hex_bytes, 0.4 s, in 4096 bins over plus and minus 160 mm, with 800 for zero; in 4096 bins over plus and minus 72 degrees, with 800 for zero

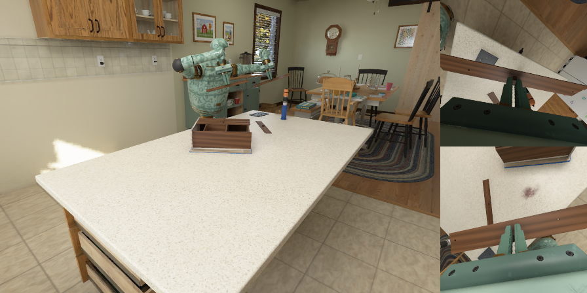R 48 186 1768, 26 93 -27, -95 21 -21, 7. L 424 185 2143, 26 93 -27, 87 -35 -35, 7. Base. Camera 1240, 0 35 94, 100 0 0

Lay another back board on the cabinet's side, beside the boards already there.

800800800800800800FEF800800800800800800FEDA1C2FA7C5
